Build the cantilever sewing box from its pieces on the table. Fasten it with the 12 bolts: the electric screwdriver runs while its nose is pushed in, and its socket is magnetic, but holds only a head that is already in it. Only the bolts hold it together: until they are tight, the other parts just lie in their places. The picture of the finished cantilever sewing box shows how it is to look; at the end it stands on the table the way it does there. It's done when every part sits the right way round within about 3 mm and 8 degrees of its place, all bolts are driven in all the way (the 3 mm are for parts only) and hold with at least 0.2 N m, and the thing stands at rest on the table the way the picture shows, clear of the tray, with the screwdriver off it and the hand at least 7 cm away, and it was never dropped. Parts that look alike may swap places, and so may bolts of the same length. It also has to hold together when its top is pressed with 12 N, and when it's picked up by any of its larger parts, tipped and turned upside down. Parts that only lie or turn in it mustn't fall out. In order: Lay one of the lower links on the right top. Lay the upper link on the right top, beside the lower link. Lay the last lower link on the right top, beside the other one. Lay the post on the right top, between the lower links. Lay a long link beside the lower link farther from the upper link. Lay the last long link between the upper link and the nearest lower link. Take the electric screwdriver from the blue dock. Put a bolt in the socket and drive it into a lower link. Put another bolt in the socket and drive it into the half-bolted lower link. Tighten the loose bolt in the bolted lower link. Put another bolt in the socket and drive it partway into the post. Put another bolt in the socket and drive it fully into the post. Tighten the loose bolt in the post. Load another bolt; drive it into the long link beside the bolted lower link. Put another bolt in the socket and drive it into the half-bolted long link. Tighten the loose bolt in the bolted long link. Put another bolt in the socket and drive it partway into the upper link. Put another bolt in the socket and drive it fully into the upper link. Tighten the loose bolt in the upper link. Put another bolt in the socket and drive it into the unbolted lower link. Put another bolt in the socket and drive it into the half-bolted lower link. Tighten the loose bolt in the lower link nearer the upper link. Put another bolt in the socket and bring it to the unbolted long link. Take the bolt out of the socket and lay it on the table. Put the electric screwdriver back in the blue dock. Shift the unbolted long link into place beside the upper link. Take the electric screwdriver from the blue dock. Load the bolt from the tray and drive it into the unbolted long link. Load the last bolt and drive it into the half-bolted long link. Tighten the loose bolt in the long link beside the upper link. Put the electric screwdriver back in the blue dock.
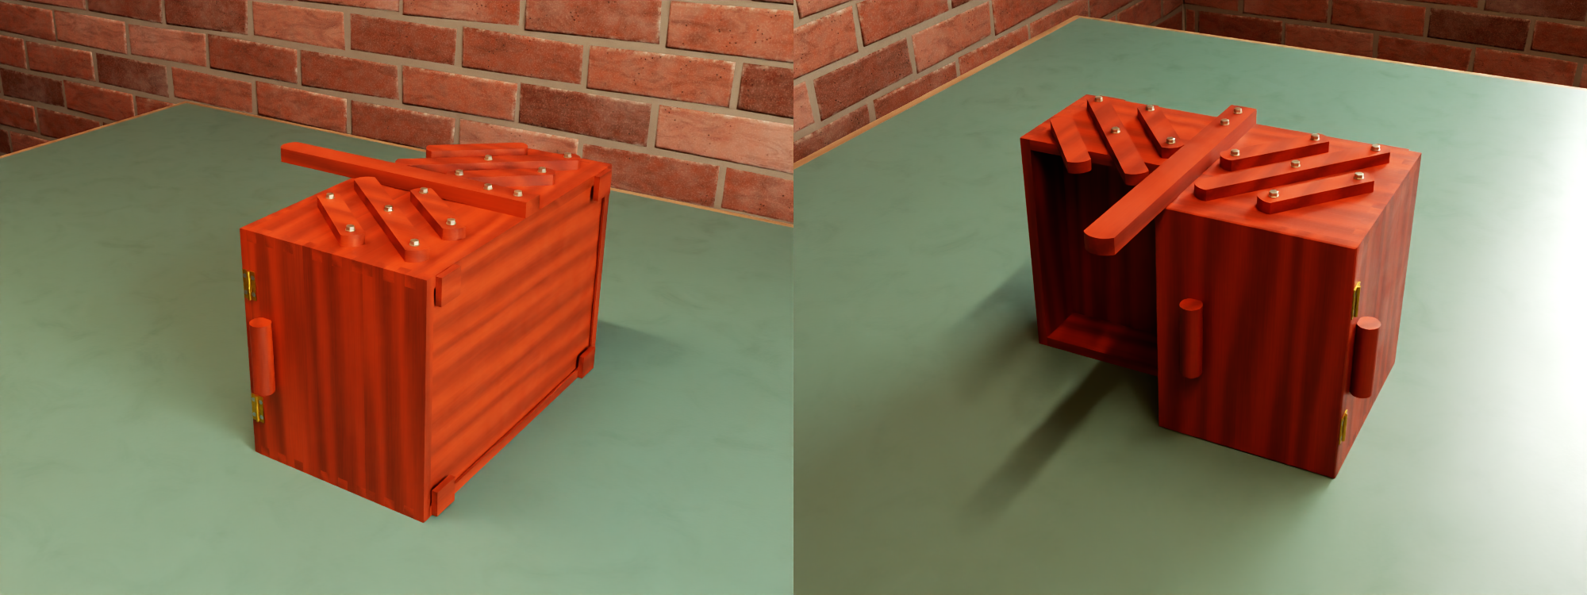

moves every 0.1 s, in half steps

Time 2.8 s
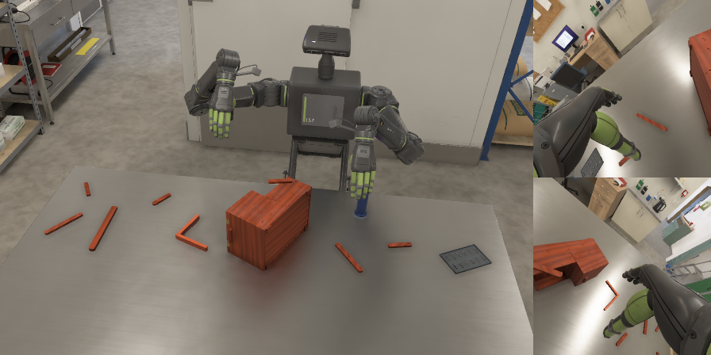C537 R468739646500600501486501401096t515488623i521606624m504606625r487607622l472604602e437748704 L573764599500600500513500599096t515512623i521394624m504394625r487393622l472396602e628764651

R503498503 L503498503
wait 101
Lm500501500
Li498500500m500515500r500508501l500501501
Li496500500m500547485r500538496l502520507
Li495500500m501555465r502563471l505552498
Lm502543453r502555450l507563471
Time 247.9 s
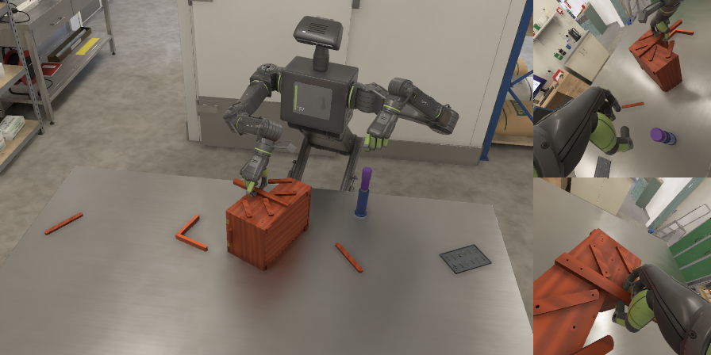C537 R494788615504600497441500419011t517529606i518565607m506545563r490543556l478542550e473765702 L592754636500600500562500579019t517477607i517429608m507456574r490460566l478461559e663751680

hold
Rt500497500i500503500m500499504r500499504l501499503
Ri499503500m500498507l500499503
Ri499503501m500498508r500498507l501498506
Rm500500506l500499503
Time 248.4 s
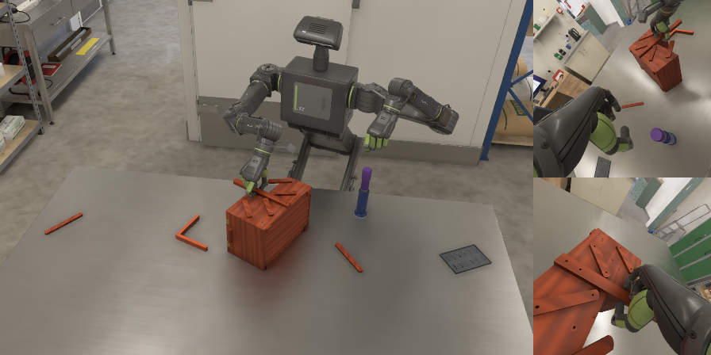C537 R494788615504600497441500419015t517525606i517568607m506543569r490542560l478540554e473765702 L592754636500600500562500579019t517477607i517429608m507456574r490460566l478461559e663751680

Rm500501504r500500503
Rm500501503r500499503l500499503
hold
hold
Ri500501500r500500501
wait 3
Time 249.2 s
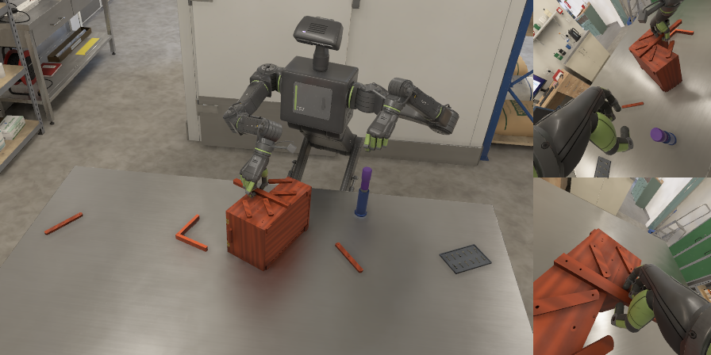C537 R494788615504600497441500419016t517525606i517569608m506544574r490540566l478539559e473765702 L592754636500600500562500579019t517477607i517429608m507456574r490460566l478461559e663751680

hold
hold
hold
hold
hold
hold
hold
hold
Ri499500501
hold
hold
hold
hold
hold
hold
hold
hold
hold
Ri500500499
hold
hold
hold
hold
Ri500500501
hold
hold
hold
hold
hold
hold
hold
hold
hold
hold
hold
Ri500501500
hold
hold
hold
hold
hold
hold
hold
hold
Ri499500500
hold
hold
hold
hold
hold
hold
hold
hold
hold
Ri500499501
hold
hold
hold
hold
hold
hold
Ri500501500
hold
hold
hold
hold
hold
hold
hold
hold
hold
hold
Ri500501500
hold
hold
Ri499500500
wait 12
R500494503
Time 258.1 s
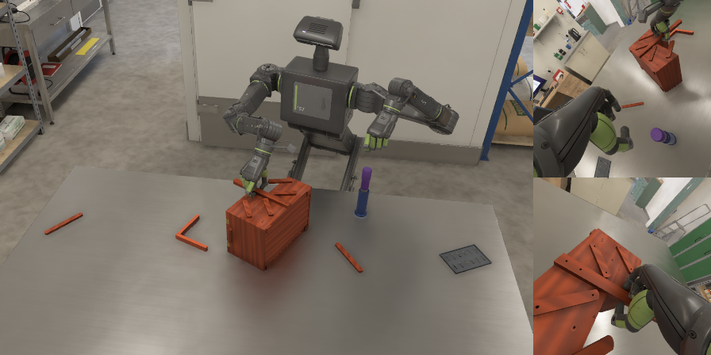C537 R494788615504600497441500419016t517525606i517569607m506544574r490540566l478539559e473765702 L592754636500600500562500579019t517477607i517429608m507456574r490460566l478461559e663751680

R500490503
R500484503l500500501
R500476503t499499500i500501500
R500448503
R497420505t500498500
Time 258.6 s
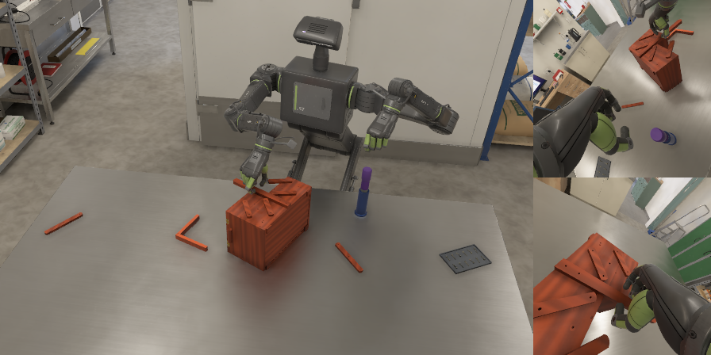C537 R494784615504600497441500419017t517525606i517570608m506544574r490540566l478539559e474761701 L592754636500600500562500579019t517477607i517429608m507456574r490460566l478461559e663751680

R482418528500496500500t500499500
R465430558498490501500e442474524
R450454578498488501500e409476544
R445474587501486502500e404482556 Le500500500
R443484591503486500500
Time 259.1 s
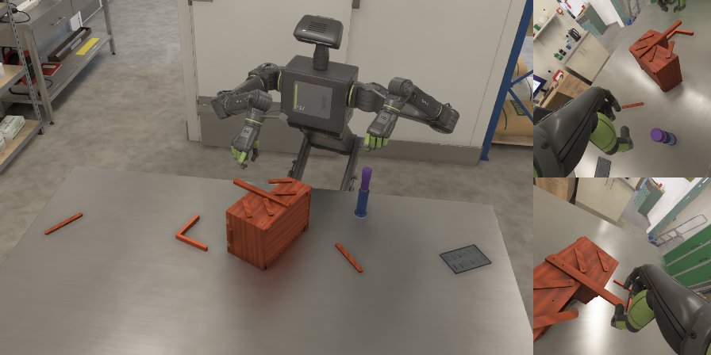C537 R485766630503600496448498415018t517523606i517570608m506544574r490540566l478539560e458753710 L592754636500600500562500579019t517477607i517429608m507456574r490460566l478461559e663750680

R444488593503486500500
R445482590503484500500
R442484590503484500500e434506568
R440484591503486500500e433496579
R440484591501486502500e436488589 Le499502498
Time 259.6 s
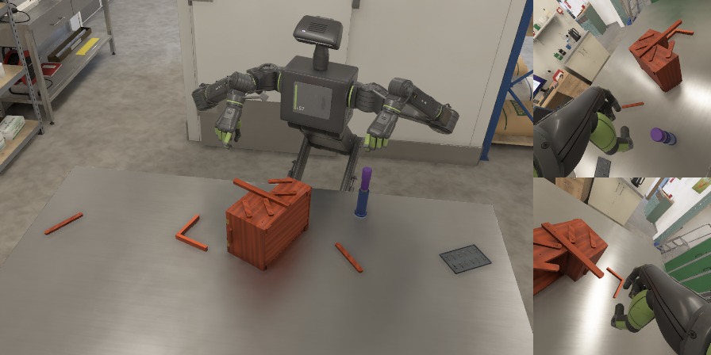C537 R470762654502600498460499409018t517523606i517570608m506544574r490540566l478539560e439756729 L592754636500600500562500579019t517477607i517429608m507456574r490460566l478461559e663750680

R442486590501484502500
R443486591503484500500
R444480593503486500500
R444482593503486500500
R443482594501486502500
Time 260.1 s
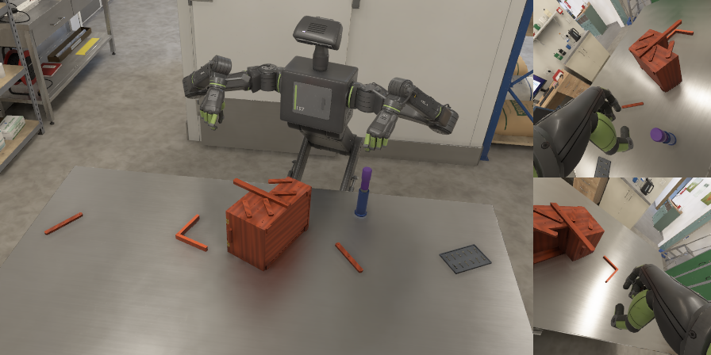C537 R456758676501600499471499404018t517523606i517570608m506544574r490540566l478539560e427756753 L592754636500600500562500579019t517477607i517429608m507456574r490460566l478461559e663751680

R445484590501486502500
R450486580503486500500
R456486570503488500500
R466490554501492502500
R476492540501494502500
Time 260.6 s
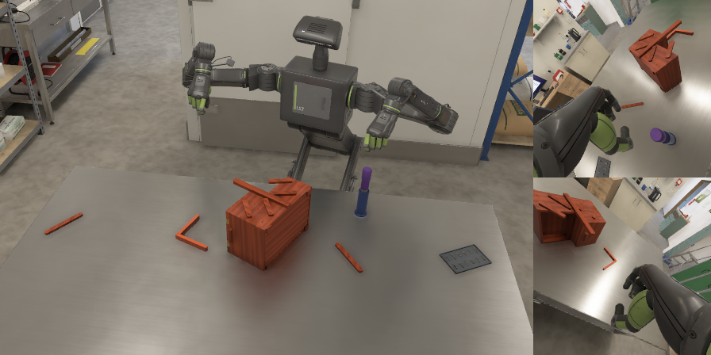C537 R442755698500600500484500401018t517523606i517570608m506544574r490540566l478539560e423757774 L592754636500600500562500579019t517477607i517429608m507456574r490460566l478461559e663751680

R489494522
hold
R500498500500500500500
hold
hold
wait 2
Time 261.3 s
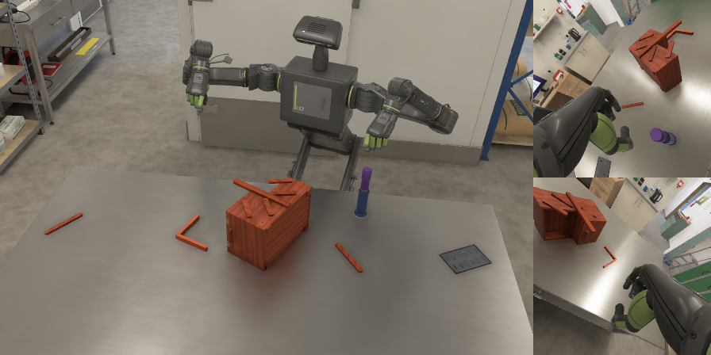C537 R441754701500600500485500401018t517523606i517570608m506544574r490540566l478539560e423756777 L592754636500600500562500579019t517477607i517429608m507456574r490460566l478461559e663751680

hold
B500499500
B501496501
B501491502
B502486502
B503481503
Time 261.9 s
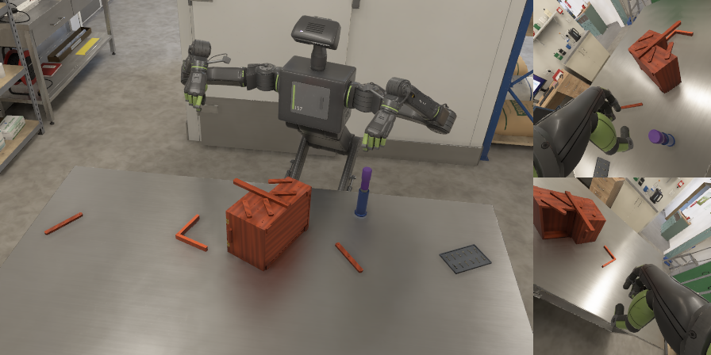C537 R438754701500600500486500401018t517523606i517570608m506544574r490540566l478539560e420756777 L590754637499600500562500579019t517477607i517429608m507456574r490460566l478461559e660751681

B504475504
B504471505
R497500503 B504467506
B505464507
B506459507
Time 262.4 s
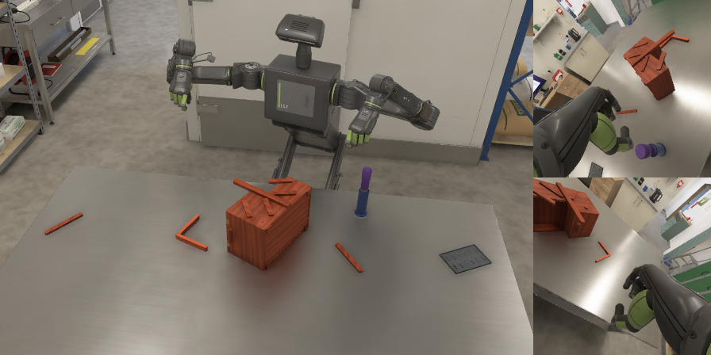C537 R423754703500600500488500401018t517523606i517570608m506544574r490540566l478539560e404756779 L576754642500600500560500580019t517477607i517429608m507456574r490460566l478461559e646751687

B507455508
B507451508
B508448509
B508444510
R498500501 B509442510
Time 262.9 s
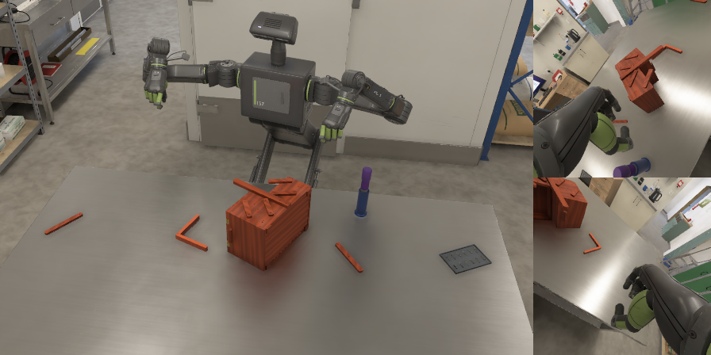C537 R401754705500600500490500400018t517523606i517570608m506544574r490540566l478539560e377756781 L556754649500600500558500582019t517477607i517429608m507456574r490460566l478461559e622751697

B509439511
B509437511
B510435511
B511432512
B511431512
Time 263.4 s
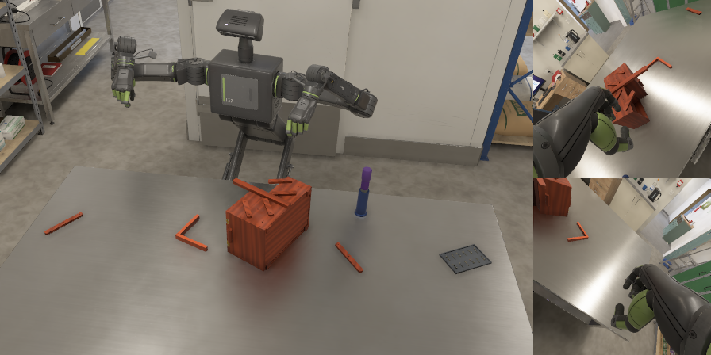C537 R371754708500600500494500400018t517523606i517570608m506544574r490540566l478539560e342756782 L527754657500600500554500584019t517477607i517429608m507456574r490460566l478461559e590751709

B510430512
B510428512
B511428513
B511428513
B511429513
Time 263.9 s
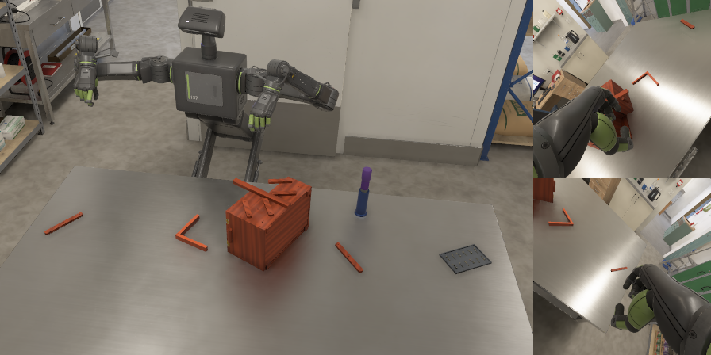C537 R332754708500600500500500400018t517523606i517570608m506544574r490540566l478539560e303756781 L491754666500600500550500587019t517477607i517429608m507456574r490460566l478461559e555751720

B511430512
B511430512
B510431512
B510433512
B510435511
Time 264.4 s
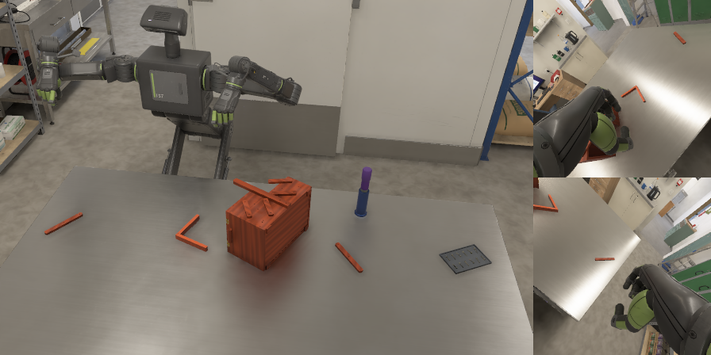C537 R297754707500600500504500400018t517523606i517570608m506544574r490540566l478539560e266756779 L458754673500600500546500589019t517477607i517429608m507456574r490460566l478461559e520751729

B509437511
B509439511
B509443510
B508445509
B507448509
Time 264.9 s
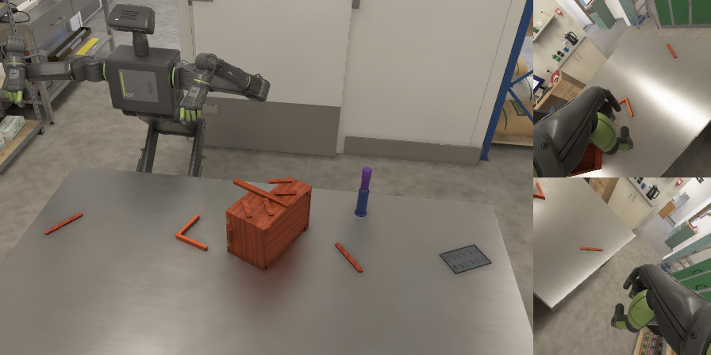C537 R268754705500600500508500400018t517523606i517570608m506544574r490540566l478539560e234756776 L430754677500600500542500591019t517477607i517429608m507456574r490460566l478461559e490751736

B507451509
B507455508
B506459507
B505463506
B505468506
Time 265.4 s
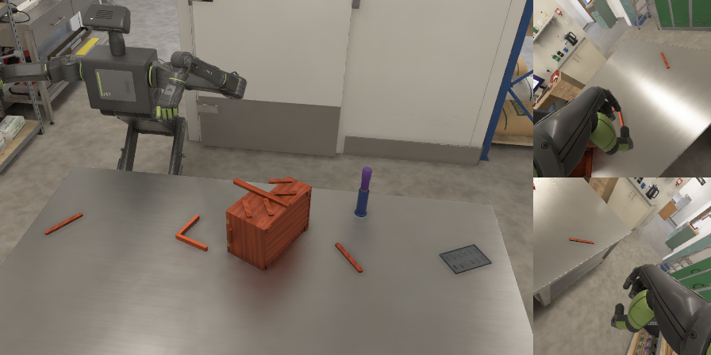C537 R247754703500600500511500401018t517523606i517570608m506544574r490540566l478539560e210756773 L409754679500600500540500592019t517477607i517429608m507456574r490460566l478461559e467751740

B504473505
B503478504
B503482503
B502486502
B501492501
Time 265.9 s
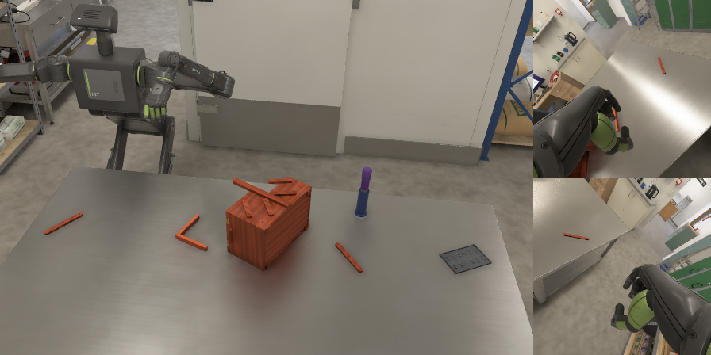C537 R236754702500600500513500401018t517523606i517570608m506544574r490540566l478539560e199756770 L399754680500600500538500592019t517477607i517429608m507456574r490460566l478461559e456751742

B500497501
hold
hold
hold
hold
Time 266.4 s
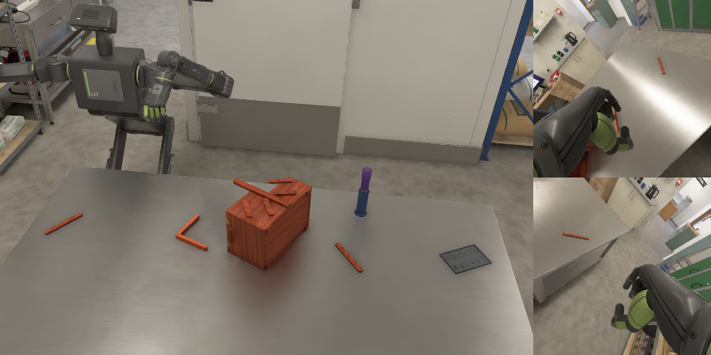C537 R236754702500600500513500401018t517523606i517570608m506544574r490540566l478539560e198756770 L399754680500600500538500593019t517477607i517429608m507456574r490460566l478461559e456751742

hold
hold
hold
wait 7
L494504499500498500500
L485514494500492500500
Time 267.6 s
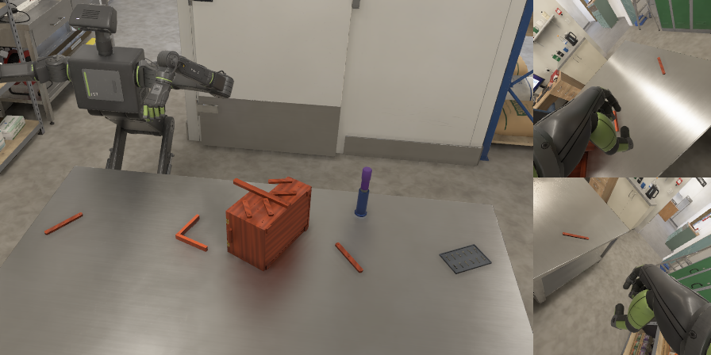C537 R236754702500600500513500401018t517523606i517570608m506544574r490540566l478539560e198756770 L399755680500600500538500593019t517477607i517429608m507456574r490460566l478461559e455751742

L472528485500486500500
L460540476500478500500
L446550469500472500500
L437558464500468500500
L431564464500466500500
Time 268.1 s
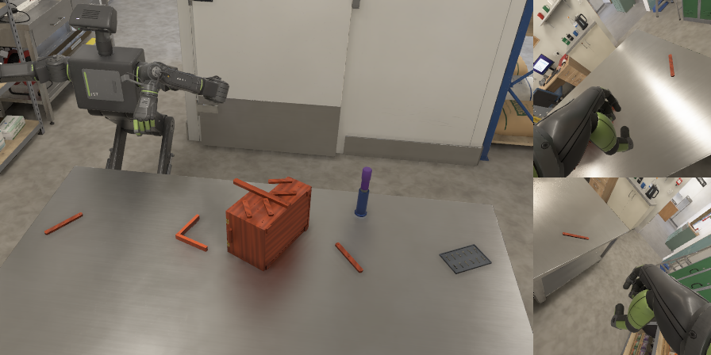C537 R236754702500600500513500401018t517523606i517570608m506544574r490540566l478539560e198756770 L387767673500600500516500599019t517477607i517429608m507456574r490460566l478461559e450752732

L431566464499464498500
L433566462499464498500
L433564462498464501500
L431566464498464501500e429516436
L431564464500464500500
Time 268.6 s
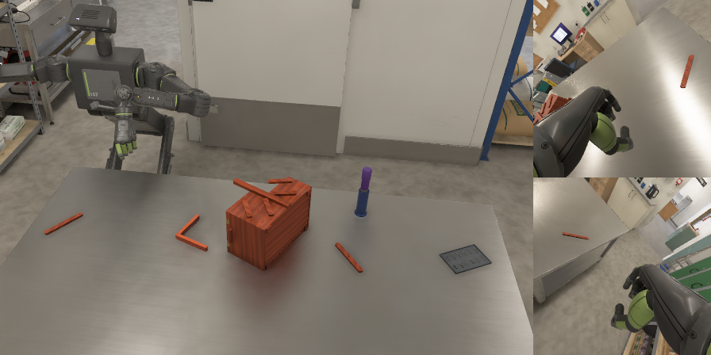C537 R236754701500600500513500401018t517523606i517570608m506544574r490540566l478539560e198756770 L368785663500600500483500599019t517477607i517429608m507456574r490460566l478461559e433757714

L434564464499464498500
L434566464499464498500
L434564464498466501500
L434564464498466501500
L434566464500464500500
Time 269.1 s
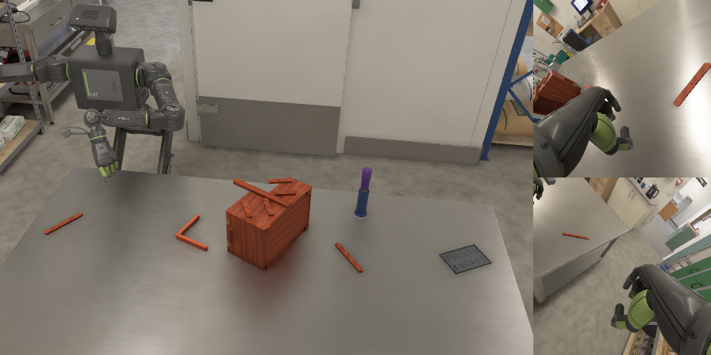C537 R236754701500600500513500401018t517523606i517570608m506544574r490540566l478539560e198756770 L349803652500600501452499587019t517477607i517429608m507456574r490460566l478461559e409764701

L433564462499464498500
L434564464497466500500e392524485
L439562464498470501500
L452558470498476501500
L471552480498486501500
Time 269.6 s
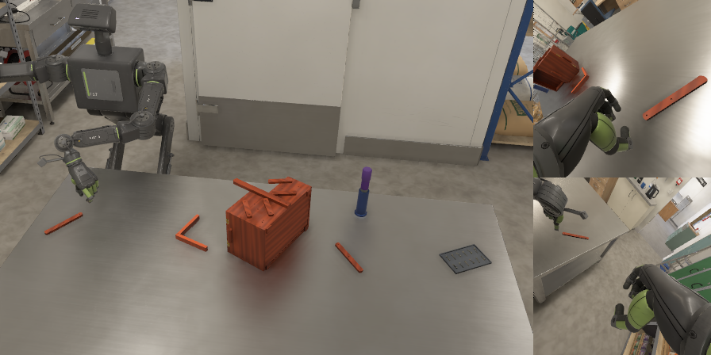C537 R235754702500600500513500401018t517523606i517570608m506544574r490540566l478539560e198756771 L332821643500600501428500569019t517477607i517429608m507456574r490460566l478461559e381772698

L486538486
L494528492
L499516496
hold
hold
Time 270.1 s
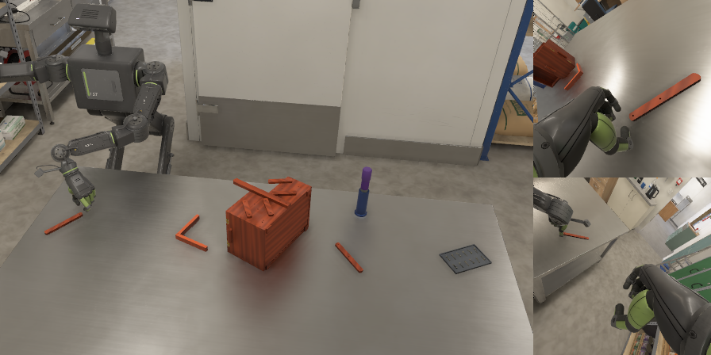C537 R236754702500600500513500401018t517523606i517570608m506544574r490540566l478539560e198756771 L329828640500600500427500568019t517477607i517429608m507456574r490460566l478461559e376775699

hold
hold
hold
L501498502
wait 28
L500498500
L499500498
L499502496
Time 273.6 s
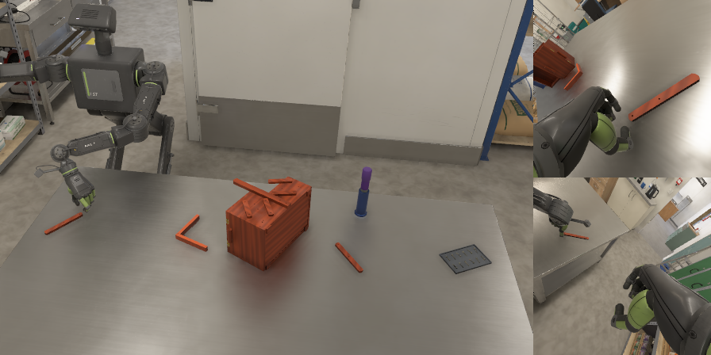C537 R236754702500600500513500401018t517523606i517570608m506544574r490540566l478539560e198756771 L329828640500600500427500568019t517477607i517429608m507456574r490460566l478461559e375775699

L499504496
L499504496
L496504495
L496504495
L498506494
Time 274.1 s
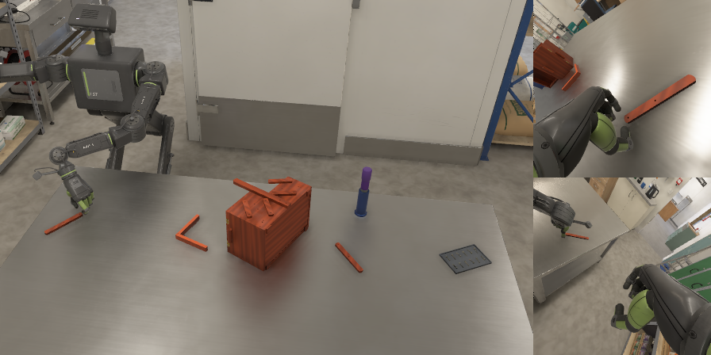C537 R236754702500600500513500401018t517523606i517570608m506544574r490540566l478539560e198756771 L328830638500600500427500568019t517477607i517429608m507456574r490460566l478461559e373775699

L499506493
L498506494
L496506495
L497506497
L500506497
